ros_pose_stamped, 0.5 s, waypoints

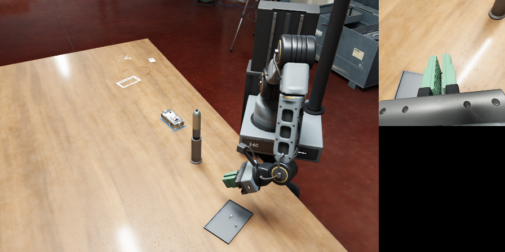R 423 -107 111, -9 -84 -54, -99 11 -1, 7. Base. Camera 1202 -32 934, -76 -20 -61, -25 97 0
pose: {position: {x: 0.4227, y: -0.1066, z: 0.1107}, orientation: {x: 0.581, y: -0.656, z: 0.324, w: 0.356}}
gripper: {position: 0.0065}
base: {forward: 0.0000, left: 0.0000, turn_left: 0.000}

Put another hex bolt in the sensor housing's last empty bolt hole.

pose: {position: {x: 0.3345, y: -0.1641, z: 0.1951}, orientation: {x: 0.465, y: -0.765, z: 0.223, w: 0.386}}
gripper: {position: 0.0058}
